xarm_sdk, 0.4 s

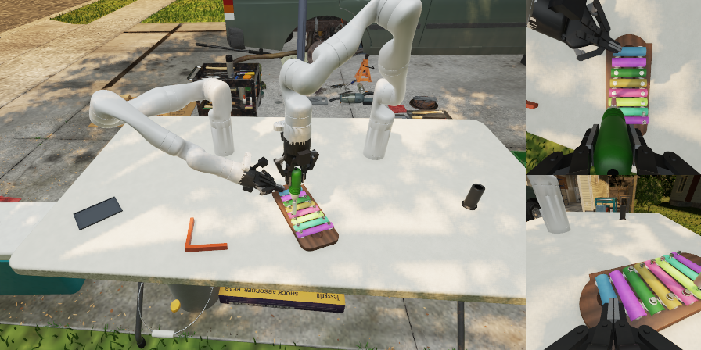R 352 -73 44, -7 89 -46, 100 8 0, 0. L 477 -13 198, -1 0 -100, -41 91 0, 36. Camera 1209 -29 790, -78 -9 -62, -9 100 -3
right.set_servo_cartesian([351.9, -73.1, 43.6, -180.0, -62.9, 94.4])
right.set_gripper_position(0)
left.set_servo_cartesian([477.4, -13.2, 198.4, 180.0, -0.4, -155.9])
left.set_gripper_position(357)

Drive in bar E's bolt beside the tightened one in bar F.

right.set_servo_cartesian([352.9, -73.6, 37.9, -179.7, -62.1, 93.9])
left.set_servo_cartesian([479.5, -13.0, 200.6, 180.0, -0.2, -155.8])
left.set_gripper_position(260)
